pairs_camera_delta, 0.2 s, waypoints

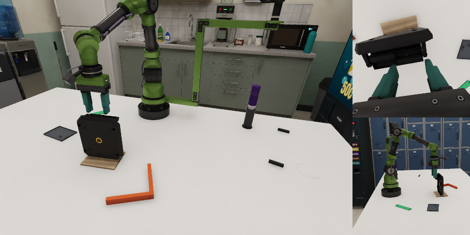R -276 -30 675, -3 89 46, -98 -11 14, 54. Camera 468, 3 -88 -47

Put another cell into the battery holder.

position x=+0 y=-5 z=-3
